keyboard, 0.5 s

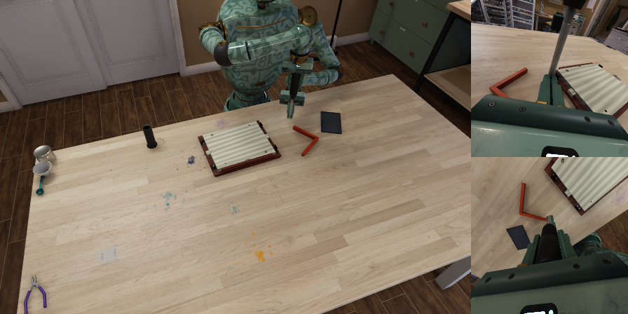R 229 758 1067, 0 100 0, -98 0 19, 33. L 231 923 1078, -19 25 -95, -98 0 19, 2. Base. Camera 1030, -1 74 67, 100 1 0

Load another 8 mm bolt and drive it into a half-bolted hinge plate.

R> x33 L> s1 z15
